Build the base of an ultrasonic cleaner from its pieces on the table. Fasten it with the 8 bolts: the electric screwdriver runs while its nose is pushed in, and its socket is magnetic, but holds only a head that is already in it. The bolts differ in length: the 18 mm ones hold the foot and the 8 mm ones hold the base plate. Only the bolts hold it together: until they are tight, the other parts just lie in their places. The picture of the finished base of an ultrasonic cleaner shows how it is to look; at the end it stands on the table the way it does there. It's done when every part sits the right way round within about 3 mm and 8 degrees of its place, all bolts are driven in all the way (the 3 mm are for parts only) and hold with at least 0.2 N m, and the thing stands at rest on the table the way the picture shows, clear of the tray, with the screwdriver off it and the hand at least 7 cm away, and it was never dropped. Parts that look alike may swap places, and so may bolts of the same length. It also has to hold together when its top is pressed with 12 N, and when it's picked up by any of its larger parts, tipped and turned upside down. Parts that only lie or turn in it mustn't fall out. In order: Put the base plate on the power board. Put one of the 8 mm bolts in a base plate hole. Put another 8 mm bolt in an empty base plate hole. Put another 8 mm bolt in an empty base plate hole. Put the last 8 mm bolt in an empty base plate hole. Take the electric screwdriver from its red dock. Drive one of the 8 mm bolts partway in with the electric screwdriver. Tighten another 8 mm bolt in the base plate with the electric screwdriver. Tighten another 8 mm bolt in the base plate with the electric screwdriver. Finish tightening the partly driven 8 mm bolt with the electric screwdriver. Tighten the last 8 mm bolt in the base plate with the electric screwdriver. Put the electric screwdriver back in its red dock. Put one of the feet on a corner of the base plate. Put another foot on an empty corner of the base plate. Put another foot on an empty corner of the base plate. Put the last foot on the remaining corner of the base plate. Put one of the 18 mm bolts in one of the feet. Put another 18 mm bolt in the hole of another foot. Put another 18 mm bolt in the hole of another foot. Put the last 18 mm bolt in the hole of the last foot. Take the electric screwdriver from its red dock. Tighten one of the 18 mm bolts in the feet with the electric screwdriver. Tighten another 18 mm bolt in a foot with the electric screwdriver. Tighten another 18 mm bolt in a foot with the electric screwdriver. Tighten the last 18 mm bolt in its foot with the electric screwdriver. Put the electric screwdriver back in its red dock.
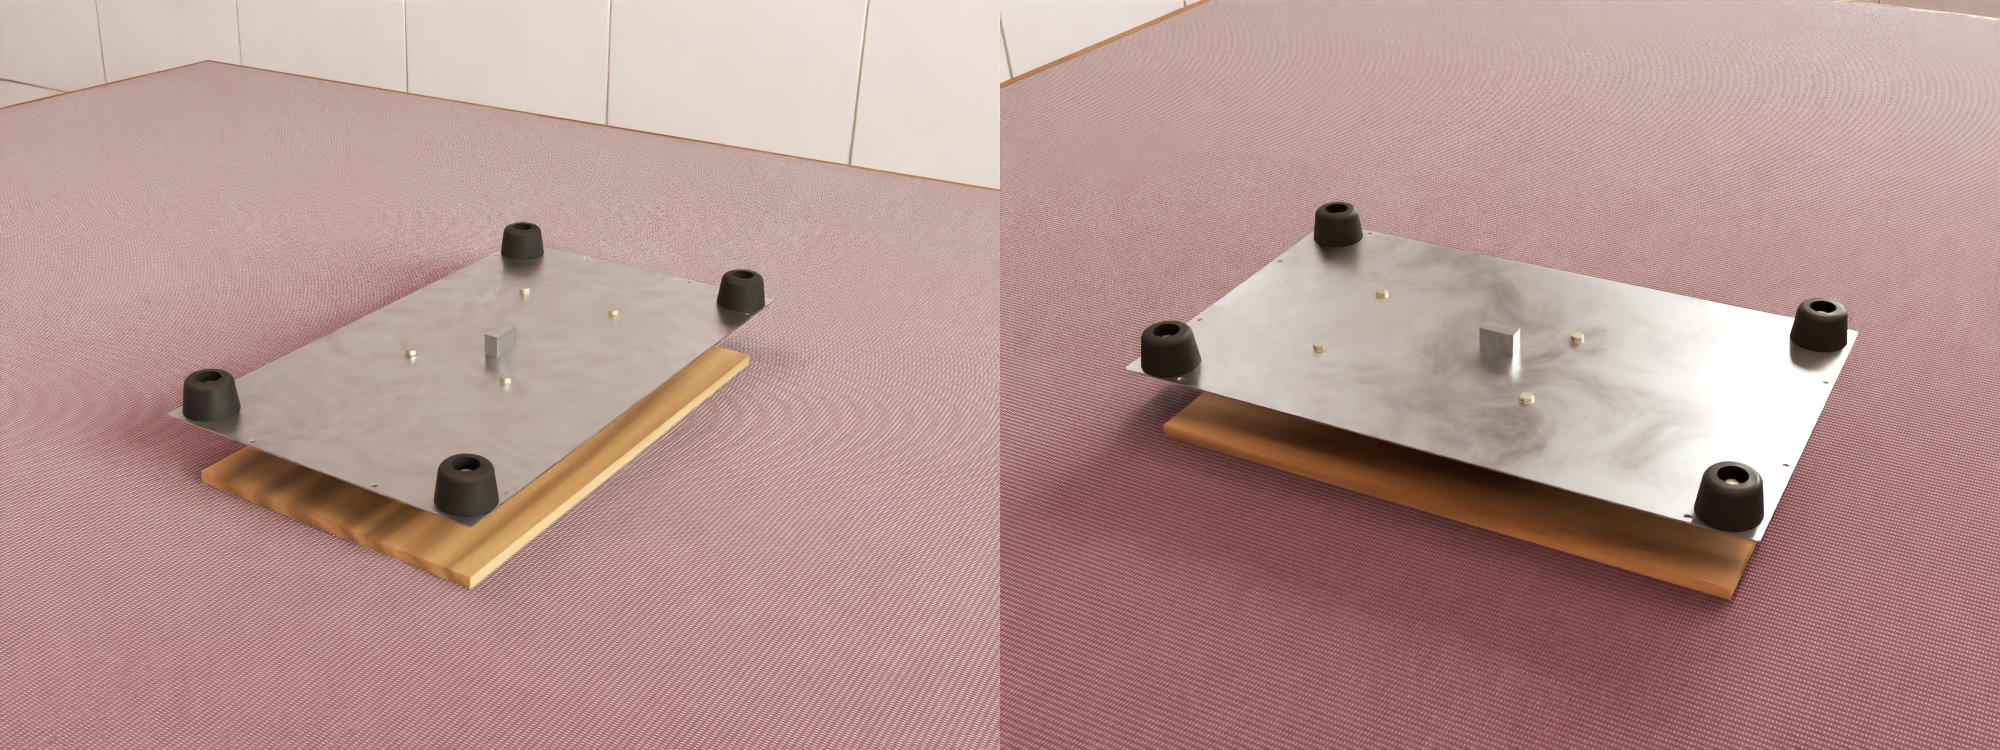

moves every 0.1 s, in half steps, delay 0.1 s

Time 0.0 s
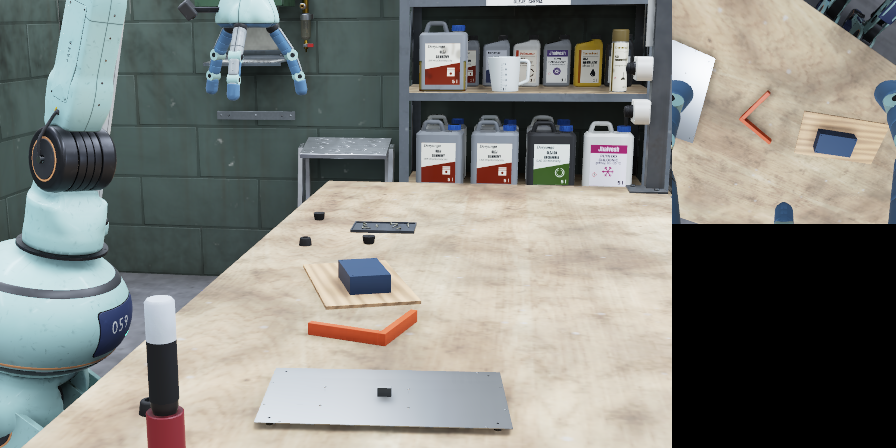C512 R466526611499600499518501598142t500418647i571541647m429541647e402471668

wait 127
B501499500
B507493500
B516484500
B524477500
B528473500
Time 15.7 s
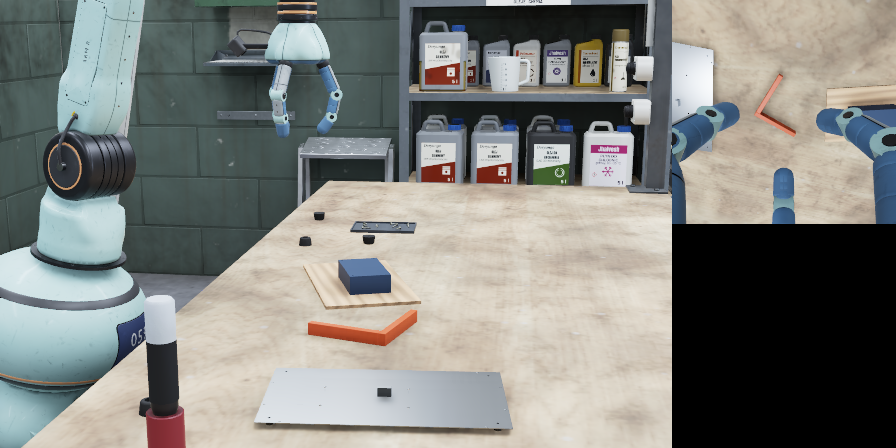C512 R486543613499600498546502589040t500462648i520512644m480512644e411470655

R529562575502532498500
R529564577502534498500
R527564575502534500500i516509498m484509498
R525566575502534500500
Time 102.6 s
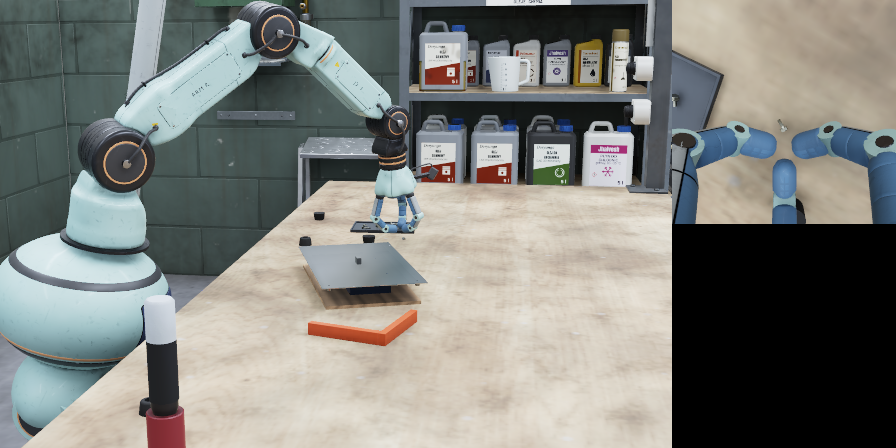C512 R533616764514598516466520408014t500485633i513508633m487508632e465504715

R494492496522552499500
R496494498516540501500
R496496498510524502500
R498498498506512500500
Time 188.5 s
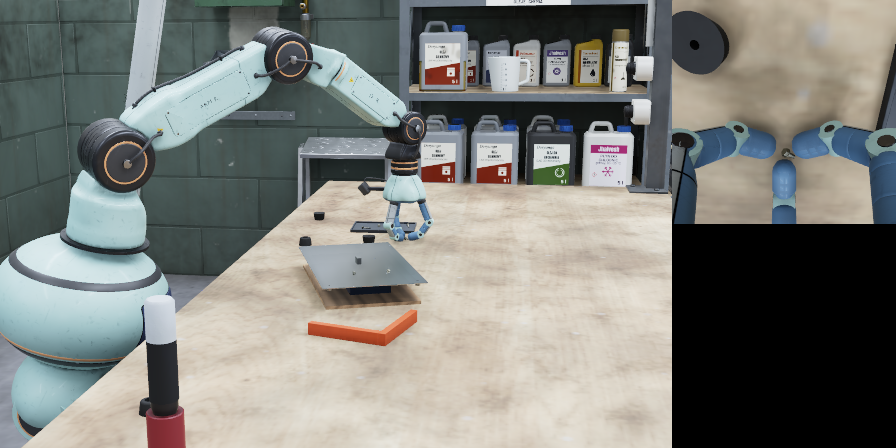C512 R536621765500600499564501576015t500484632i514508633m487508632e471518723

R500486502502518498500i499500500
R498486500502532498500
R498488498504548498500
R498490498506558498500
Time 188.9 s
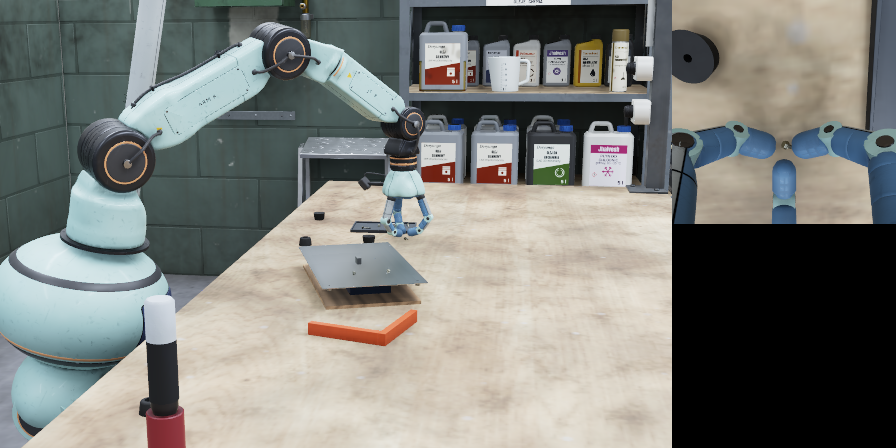C512 R535618765502600501581498559015t500484632i513508633m487508632e470515721

R496494498508564498500
R496496498508566498500
R496498498508566500500
R498496498508566500500
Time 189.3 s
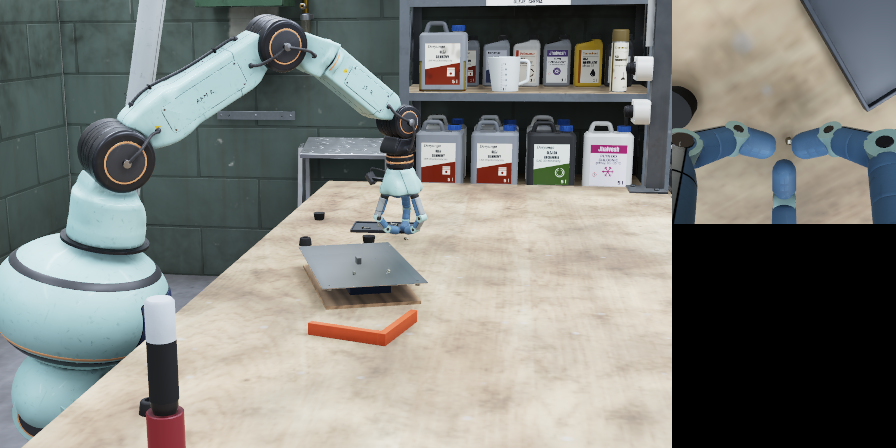C512 R534618765505600505599494513015t500484632i513508633m487508632e469511720

R498496498510566500500
R498496498510568502500
R498496498510568502500
R498496498512568501500
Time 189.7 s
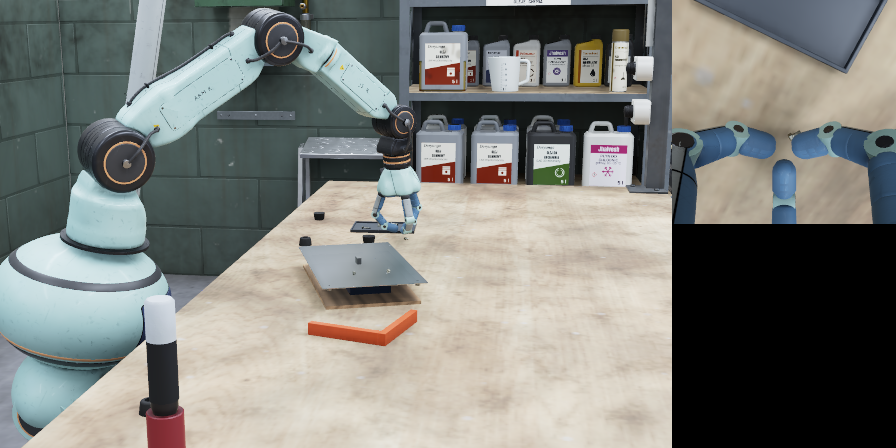C512 R534617765509599509593495463015t500484632i513508633m487508632e467508718

R496496498512566503500
R498496498512566503500
R498496498512568503500
R496496498514566505500
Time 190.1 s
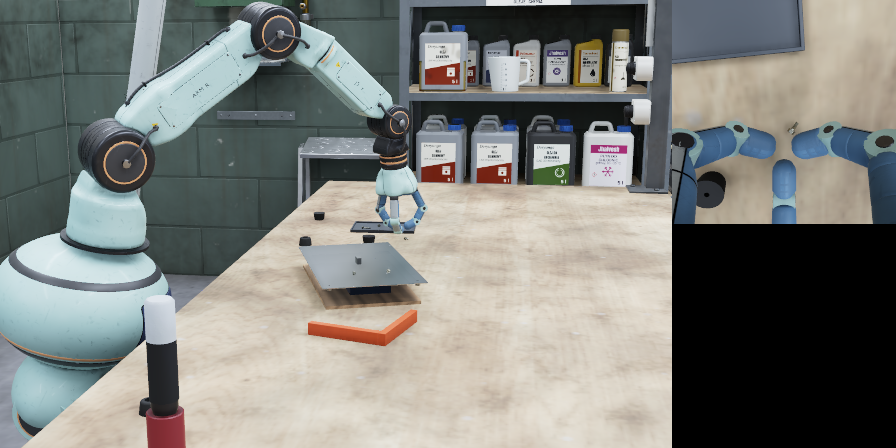C512 R534616764513598514558504419015t500484632i513508633m487508632e466505716

R496498498514566505500
R498498498514566507500
R498498498516566507500
R496498498516566507500
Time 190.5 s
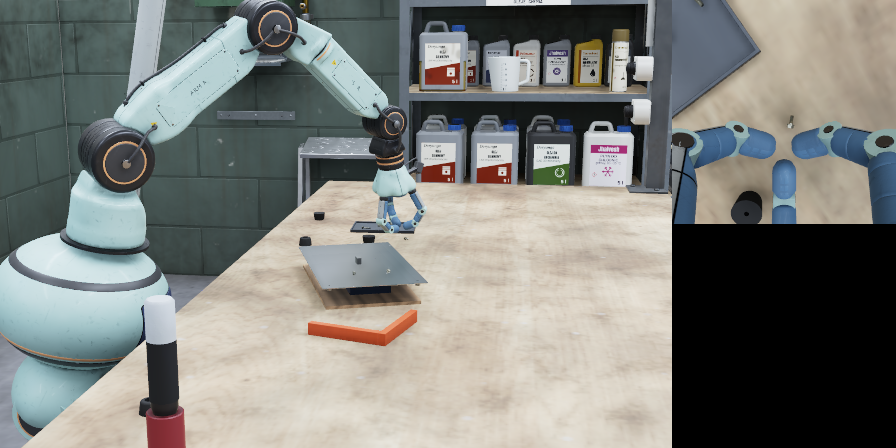C512 R533615764516597518518515403015t500484632i513508633m487508632e465503714

R496496498516566509500
R498496498516564509500
R498496498516564509500
R496496498516558509500
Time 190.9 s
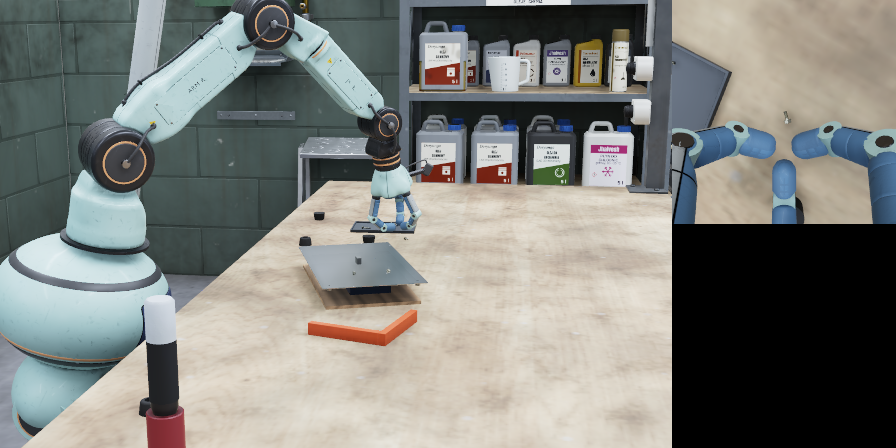C512 R533614764519596521469527409015t500484632i513508633m487508632e463501713

R496496498516554509500
R498498498512540507500
R500500500508526504500
R500500500504514502500
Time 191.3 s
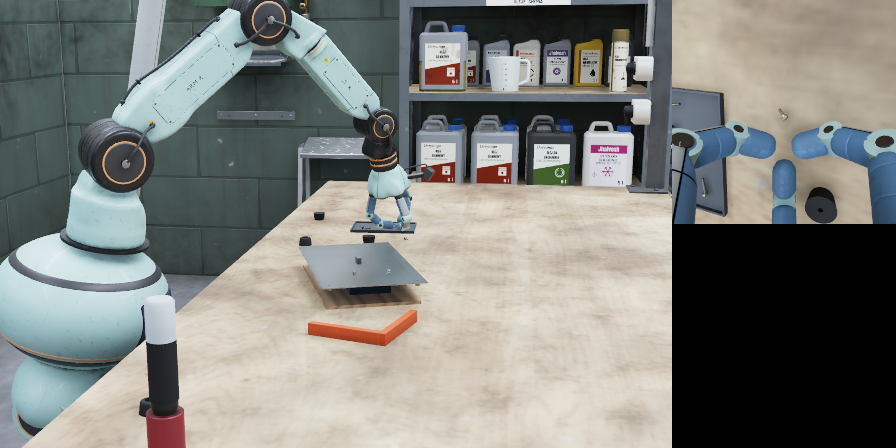C512 R532614764521595525441533426015t500484632i513508633m487508632e462499712

hold
hold
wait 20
Ri501500500
R500500500496496500500
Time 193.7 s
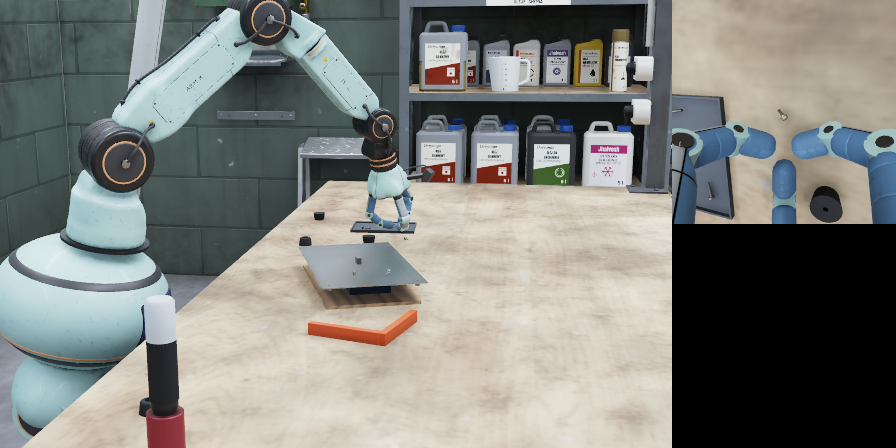C512 R532614764522594525440533427015t500484632i513508633m487508632e462499711

R502500500494488500500
R504500502490478502500
R506498502484468503500
R506498504478458503500
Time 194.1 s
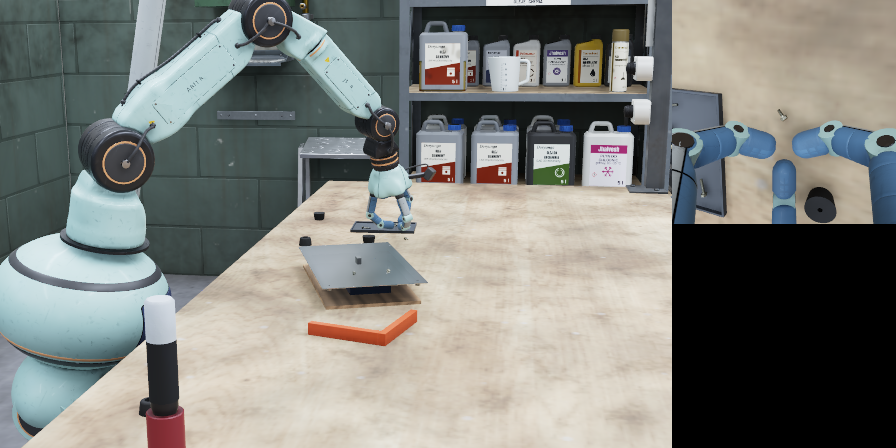C512 R532614764518596521449527419015t500484632i514508633m487508632e463501713

R506500504476450505500
R508500504476446507500
R508500504478444509500
R508500504482450509500
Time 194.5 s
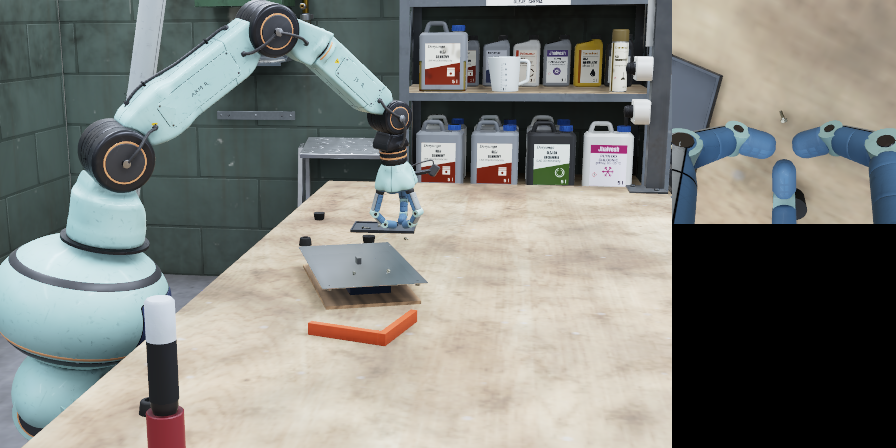C512 R534614764506600507488508401015t500484632i514508633m487508632e467508718

R506500502486460507500
R504500500490472506500
R502500500492482504500
R502500500496490502500
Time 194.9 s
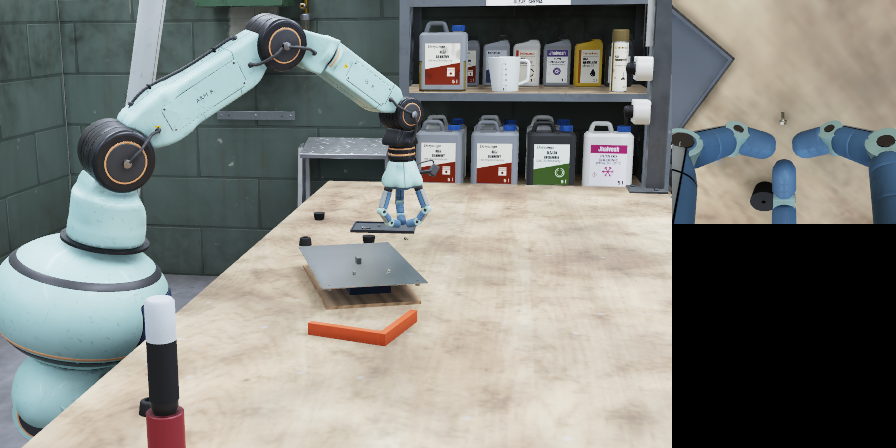C512 R535614764501600500510500400015t500484632i514508633m487508632e469513721

hold
hold
hold
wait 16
R500506502
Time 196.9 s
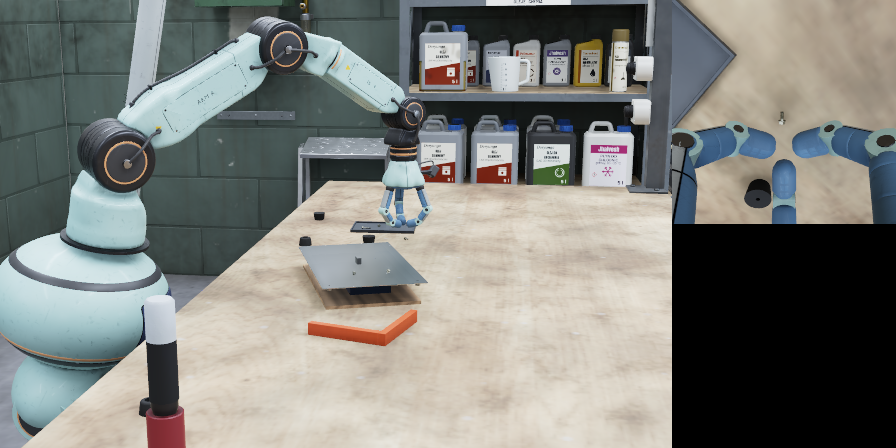C512 R535614764500600499512499401015t500484632i514508633m487508632e469513721

R502512504500502500500
R504522506
R506530506500502500500
R504532504
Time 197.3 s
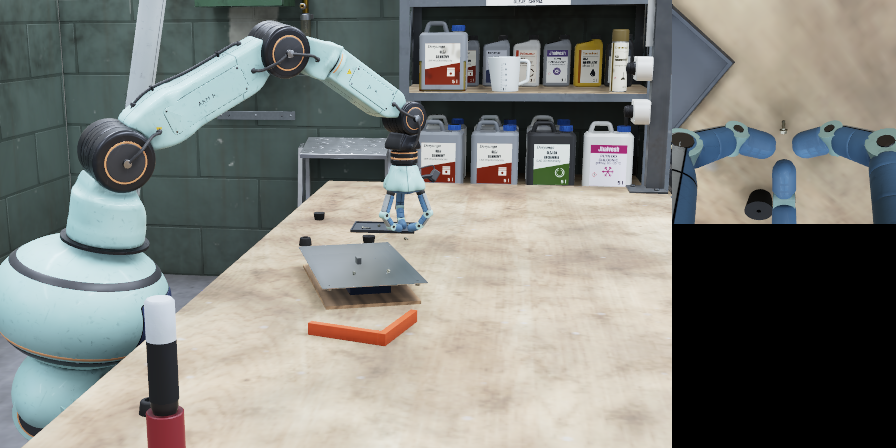C512 R536618765500600499511499401015t500484632i514508633m487508632e471516722

R502526502
R500516500
R500508500
hold
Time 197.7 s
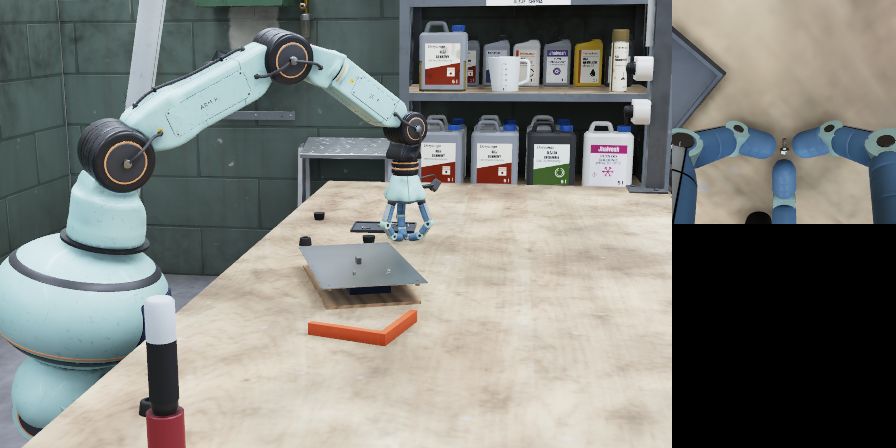C512 R536622765500600499511499401015t500484632i514508632m487508632e472519723

hold
hold
Rm499500500
Rt500499500
Rt500499501
R500504500i500501500
hold
hold
Rm500500501
Ri501500501
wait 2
Rt500504501i497498500m504498500
Ri496498500
Rt500505500i496497500m504498500
Rt500504500i496497500m504498500
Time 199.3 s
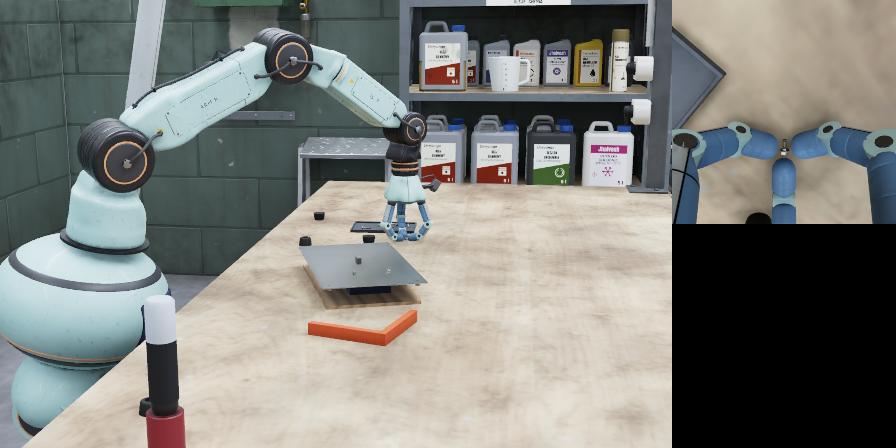C512 R536622765500600499511499401008t500488632i511506632m489506632e472519723

Rt500504500i496497500m504498500
Rt500504500i496498500m504498500
Rt500499500i499500500m500500501
Rt500501499i497499498m502499498
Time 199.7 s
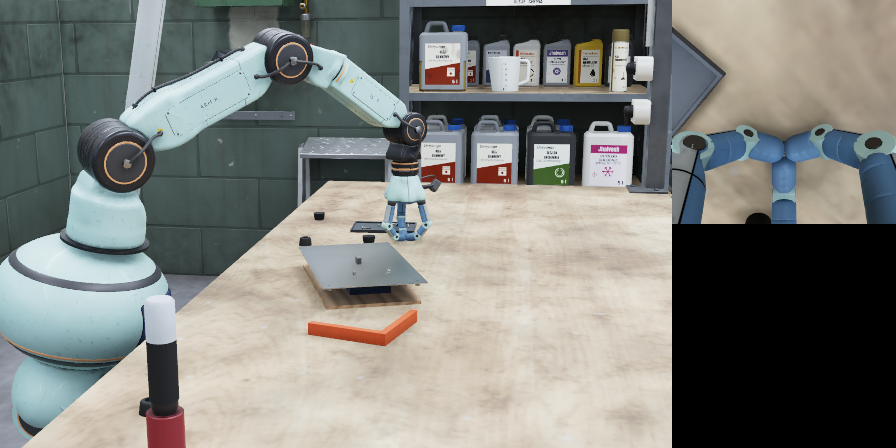C512 R536622765501600499511499401002t500492633i508504633m492505633e472519723

Rt500503498i495497496m505497496
hold
R500500500t500503498
R500494500t500502499i496498498m504498498
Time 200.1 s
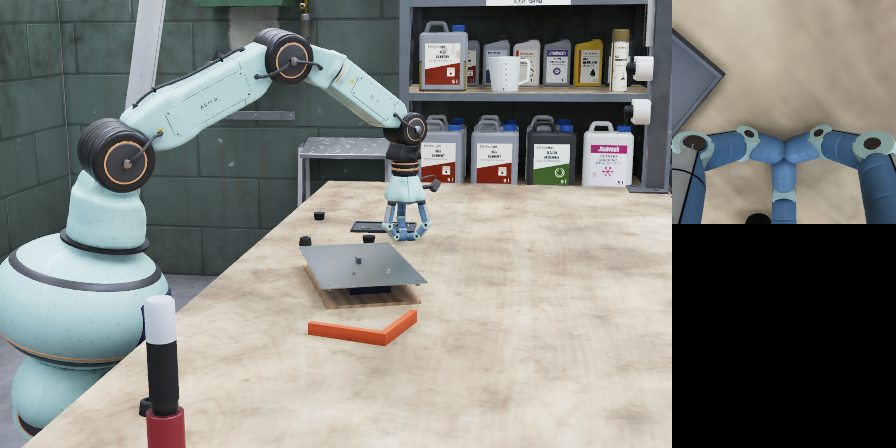C512 R536622765500600499511499401001t500492632i507504632m493504632e472519723

R500490500
R500484500t500503498i495498497m504498497
R500478500
R500478500
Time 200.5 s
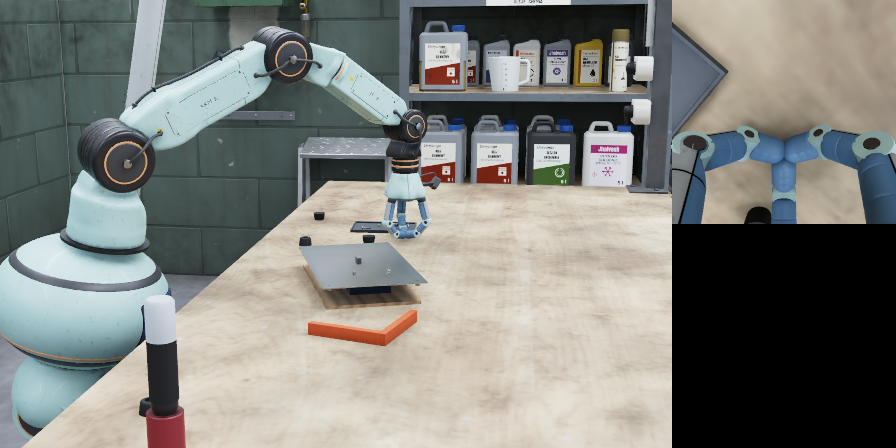C512 R536619765500600499511499401001t500492632i507504632m493504632e471517722

R500482500
R500490500
R500496500
hold
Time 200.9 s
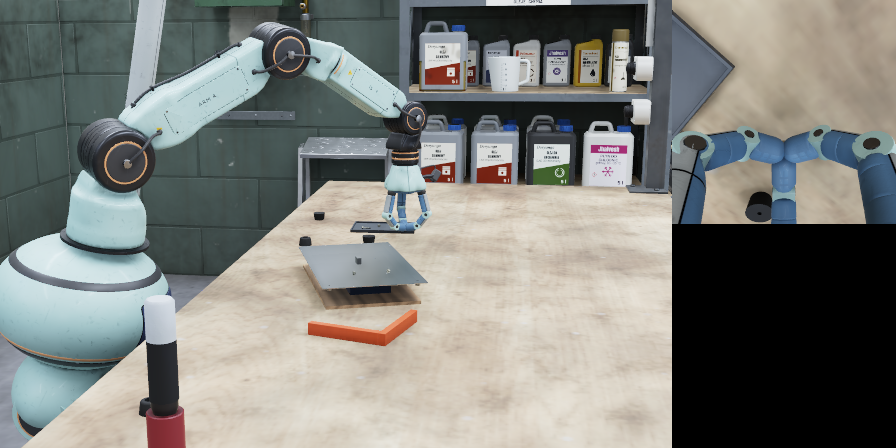C512 R536616765500600499511499401001t500492632i507504632m493504632e470516722

hold
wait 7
R500502500500492500500
R498506500500480500500m504497497
R496514500500472500500
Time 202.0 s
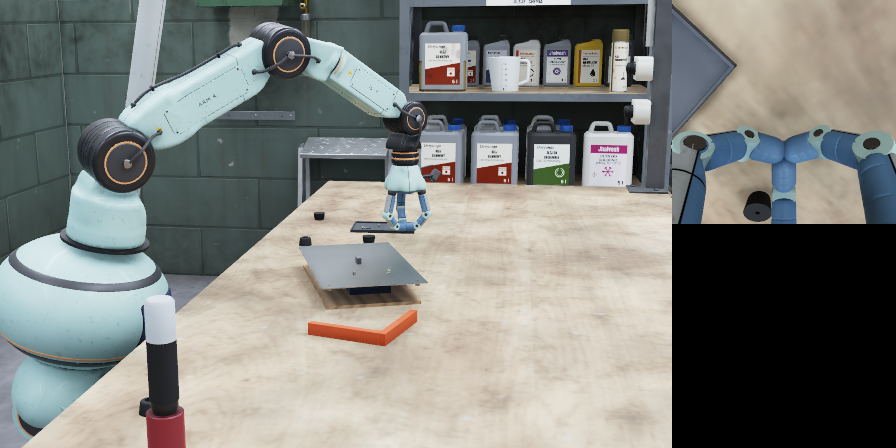C512 R536617765500600499518499402001t500492632i507504632m493504632e470516722

R496518498500470500500
R498520498500478500500
R500520500500490500500
R500516502500496500500
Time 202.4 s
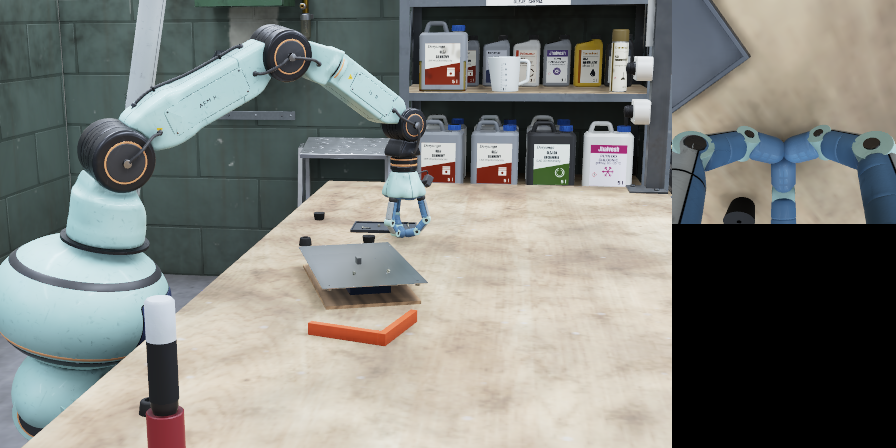C512 R535621765500600499534499406001t500492632i507504632m493504632e471517723

R500508500
hold
Rt500502499i497498498m503498498
Rt500501499i499499499m501499499
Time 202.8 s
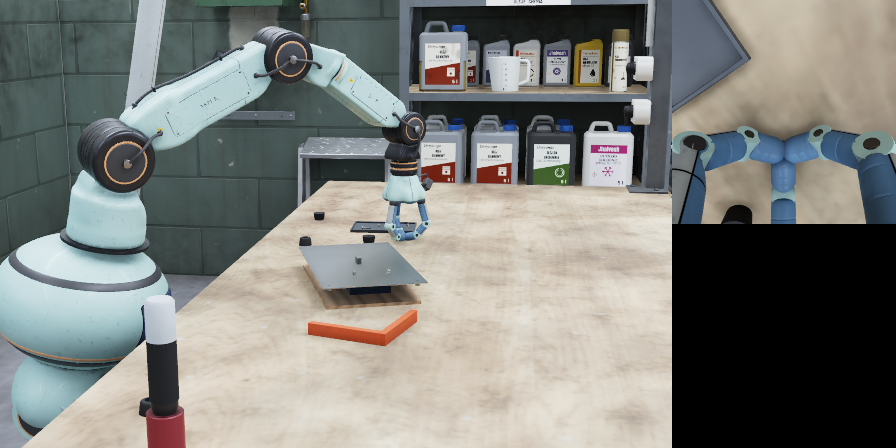C512 R535622765500600499534499406001t500492632i507504632m492504632e471518723

Rt500499500i501501500m499501500
Rt500497500i503502500m497502500
Rt500494500i505503500m495503500
Rt500493500i506504500m495503500
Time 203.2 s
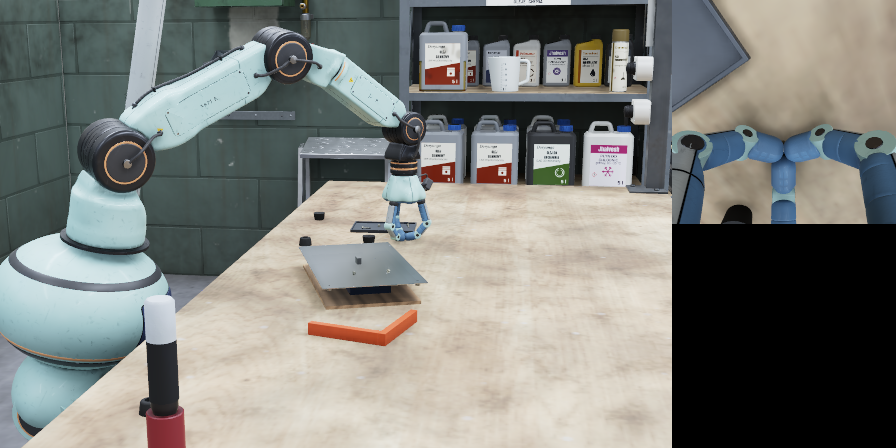C512 R535622765500600499534499406006t500489632i510505632m490505632e471518723

hold
Rt500498501i502502501
hold
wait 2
R500496500
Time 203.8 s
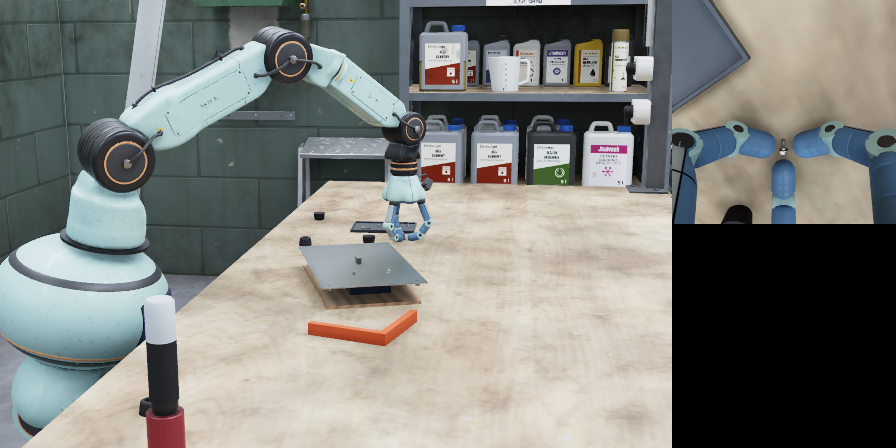C512 R535622765500600499534499406015t500484633i514508633m486507632e471518723

R500492500502502500500t500501499i499499499
R498486500504512498500t500501500i499499500m501500501
R496482498506524496500
R496482498510536494500
